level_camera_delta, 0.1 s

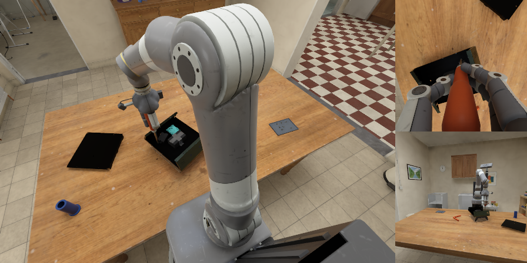R -195 548 481, 1 100 0, -43 0 90, 18, tips 0 -22 175, 30 7 178, 0 19 177, -30 94 176. Base. Camera 774, 0 79 62, 100 0 0

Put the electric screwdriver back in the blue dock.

R501503496500542500485t500524490i500488495m500475489r500500500 B500500500
